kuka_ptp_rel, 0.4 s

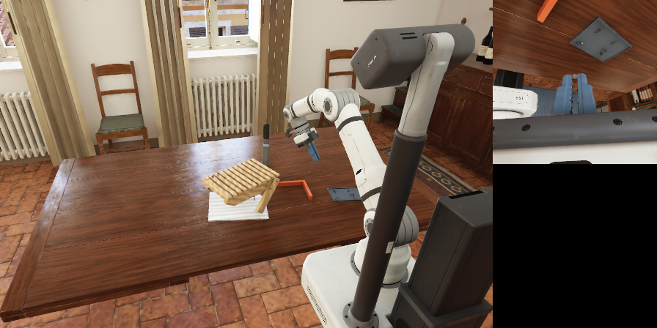R joints -2 48 72 -18 92 -28, 612 -55 177, -50 -33 -80, 55 -83 0, 6. Torso joints 455. Base. Camera -505 575 874, 83 -23 -50, -27 -96 0

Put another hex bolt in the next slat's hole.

PTP_REL {A1 -5.18, A2 -5.93, A3 0.51, A4 8.50, A5 -5.20, A6 5.09}
GRIP(0.1)
